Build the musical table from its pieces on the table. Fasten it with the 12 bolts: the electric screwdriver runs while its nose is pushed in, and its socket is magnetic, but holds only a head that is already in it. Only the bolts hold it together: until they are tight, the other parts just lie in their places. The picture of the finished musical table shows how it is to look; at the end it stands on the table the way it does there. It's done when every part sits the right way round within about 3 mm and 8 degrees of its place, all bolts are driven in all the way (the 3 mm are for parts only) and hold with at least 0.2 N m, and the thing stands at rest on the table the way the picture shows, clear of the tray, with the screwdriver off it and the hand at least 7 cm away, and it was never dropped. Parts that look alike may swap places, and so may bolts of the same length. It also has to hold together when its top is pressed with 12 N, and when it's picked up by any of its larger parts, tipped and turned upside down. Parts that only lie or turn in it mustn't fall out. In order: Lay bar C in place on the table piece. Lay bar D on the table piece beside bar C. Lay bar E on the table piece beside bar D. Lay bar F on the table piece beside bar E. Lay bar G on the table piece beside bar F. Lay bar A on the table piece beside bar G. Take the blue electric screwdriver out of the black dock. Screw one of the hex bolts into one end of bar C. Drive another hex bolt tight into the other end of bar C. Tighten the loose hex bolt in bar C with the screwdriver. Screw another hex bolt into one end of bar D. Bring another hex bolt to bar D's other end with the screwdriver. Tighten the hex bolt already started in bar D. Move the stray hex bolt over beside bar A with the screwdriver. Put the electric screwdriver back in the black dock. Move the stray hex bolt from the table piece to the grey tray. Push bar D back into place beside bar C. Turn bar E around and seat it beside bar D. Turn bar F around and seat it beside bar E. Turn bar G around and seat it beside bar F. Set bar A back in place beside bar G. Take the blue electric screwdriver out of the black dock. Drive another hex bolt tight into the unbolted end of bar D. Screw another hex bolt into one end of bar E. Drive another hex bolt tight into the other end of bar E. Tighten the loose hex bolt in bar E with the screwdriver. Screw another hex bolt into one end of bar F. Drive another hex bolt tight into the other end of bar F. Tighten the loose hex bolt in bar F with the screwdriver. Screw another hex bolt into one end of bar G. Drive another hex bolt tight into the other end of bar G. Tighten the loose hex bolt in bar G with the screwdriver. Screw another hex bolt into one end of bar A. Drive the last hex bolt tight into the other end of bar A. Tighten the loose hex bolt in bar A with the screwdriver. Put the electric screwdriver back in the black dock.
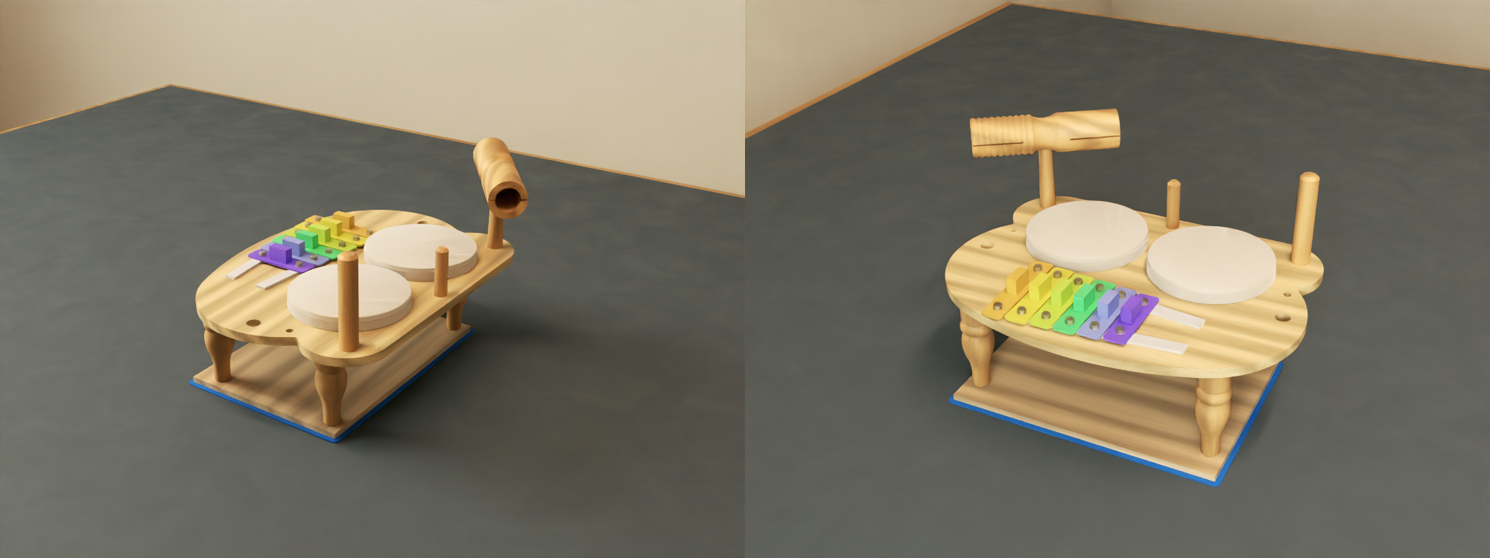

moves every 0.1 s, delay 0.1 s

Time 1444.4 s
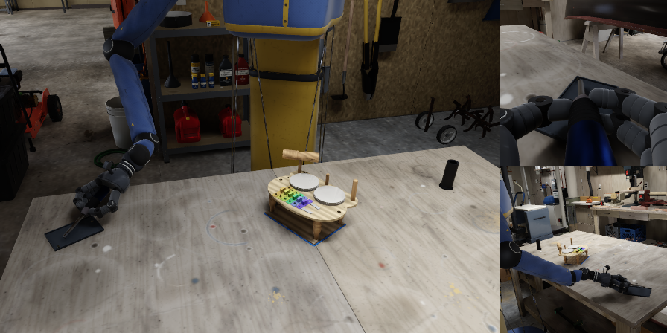C530 R372686503452532418413499550012t500480657i515515659m485514659e370600657

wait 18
Rm500486492
hold
hold
hold
R501498500
R500498498
R499499496
R499499496
R499499496
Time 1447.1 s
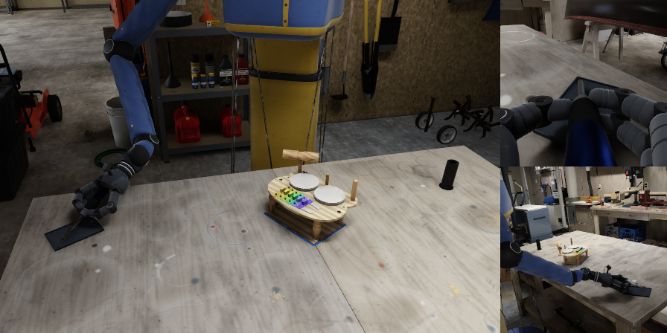C530 R371687502452532418413499550012t500480657i515515659m485514659e371600656

R499499496
R499500496
R499500497
R499500498
R500500499
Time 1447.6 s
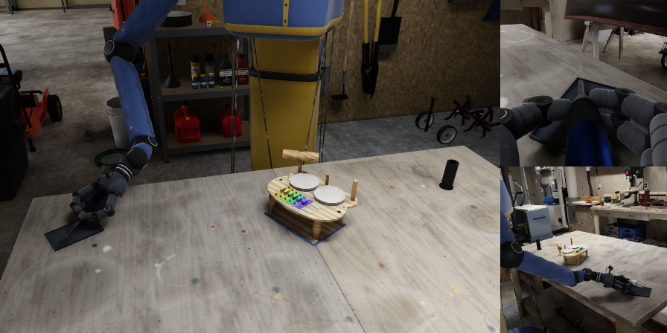C530 R370688499452532418413499550012t500480657i515515659m485514659e372601655

R501500499
hold
R502499501
R502500501
hold
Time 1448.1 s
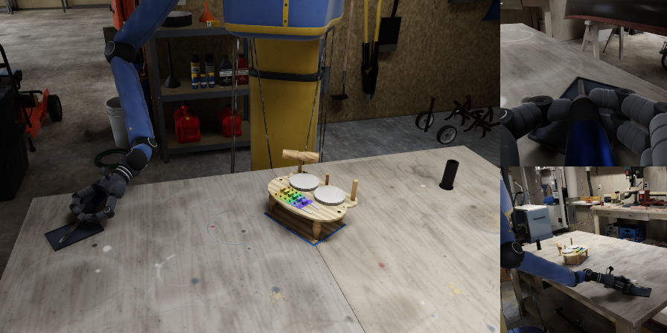C530 R370689499452532418413499550012t500480657i515515659m485514659e373601654

R501499500
hold
R501499500
R501500501
R501500501
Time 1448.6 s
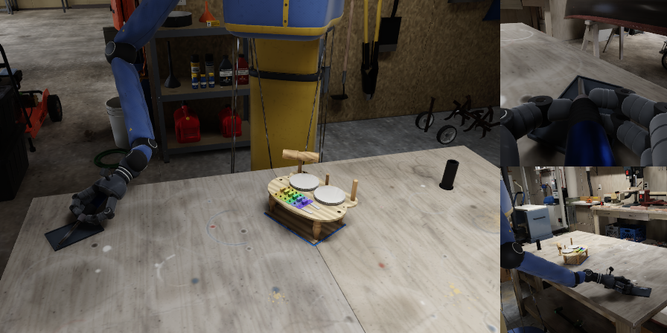C530 R370690499452532418413499550012t500480657i515515659m485514659e373602654

R501499501501500500500
R501499500i500488495e498497497
R501500500
hold
R501499501
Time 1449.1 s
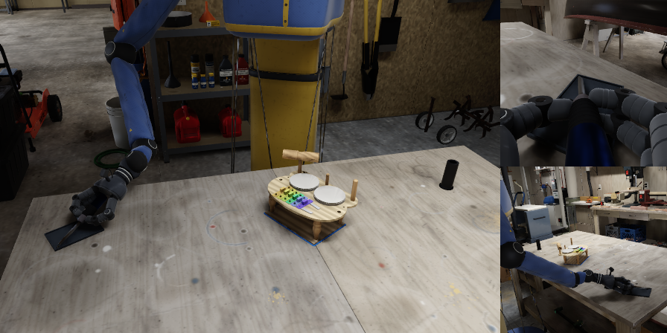C530 R370690499452532418413499550013t500480657i515515659m485515659e373602653

R501497501
R501496501
hold
hold
hold
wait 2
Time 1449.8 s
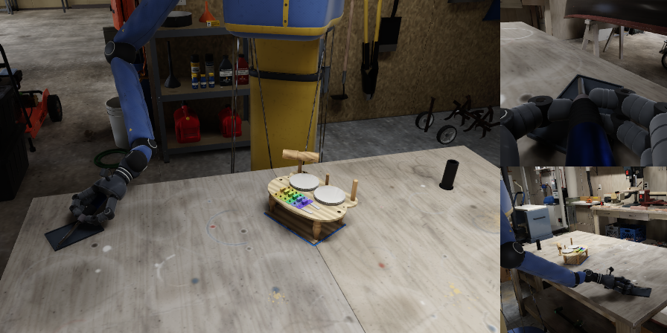C530 R370690499452532418413499550013t500480657i515515659m485515659e373601654

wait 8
Rm500485491
hold
hold
hold
R500498499
R499498498
R498499497
R498499498
R499499498
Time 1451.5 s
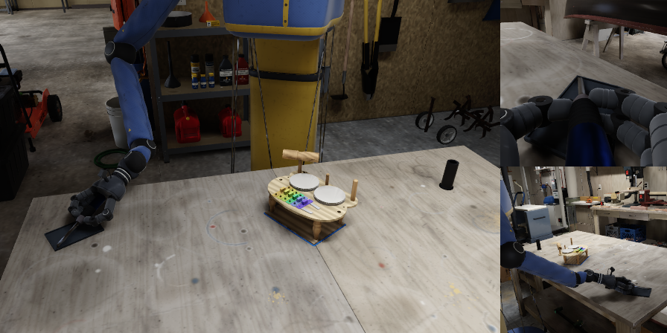C530 R369690497452532418413499550013t500480657i515515659m485515659e373601653

R499499497
hold
R501498498t500515493
R501498497
R501498497
